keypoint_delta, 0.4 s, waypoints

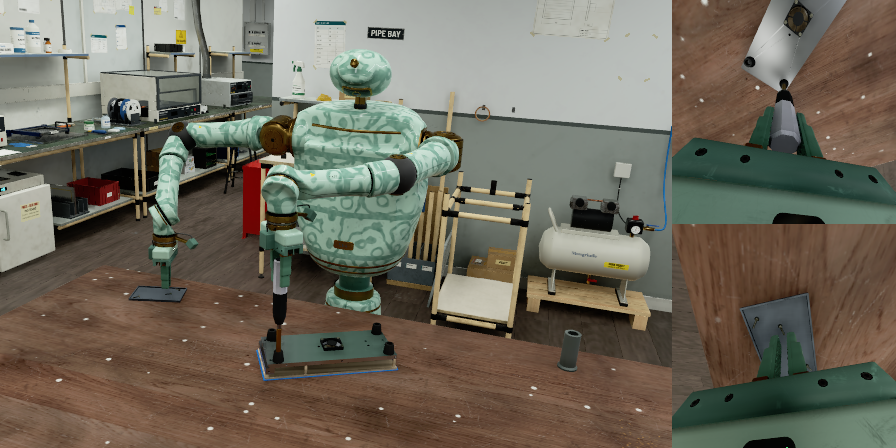R -461 714 1685, 0 100 0, 3 0 -100, 10. L -96 514 1271, 1 100 0, 55 -1 -83, 29. Base. Camera 1515, 2 29 96, 100 -5 0

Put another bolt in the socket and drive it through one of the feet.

R500500500500500500500500500 L503500498493499509505499493 B500500500
